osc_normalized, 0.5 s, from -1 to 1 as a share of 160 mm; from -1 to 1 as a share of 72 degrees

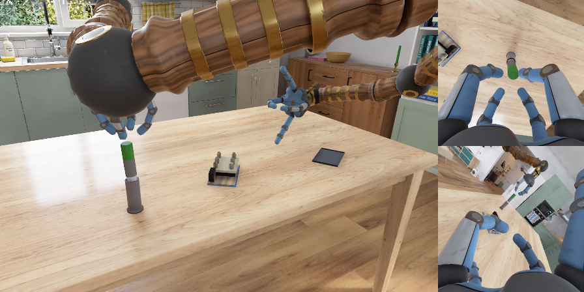R 713 -282 194, 0 100 0, 100 0 0, 19, tips 0 -19 162, 146 0 157, 0 20 163, -146 0 158. L 753 339 249, 0 1 -100, -71 71 1, 52, tips 0 36 179, 36 0 178, 0 -36 179, -35 0 179. Base. Camera 19 726 524, 66 -65 -38, -70 -71 0

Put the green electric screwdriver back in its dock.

[0.000, 0.000, 0.000, 0.000, 0.000, 0.000, 0.80, 0.000, 0.000, 0.000, 0.000, 0.000, 0.000, 0.000, 0.000, 0.000, 0.000, 0.000, 0.000, -0.001, 0.004, 0.008, 0.000, 0.000, 0.000, 0.47, 0.000, 0.000, 0.000, 0.000, 0.000, 0.000, 0.000, 0.000, 0.000, 0.000, 0.000, 0.000, 0.000, 0.000, 0.000]
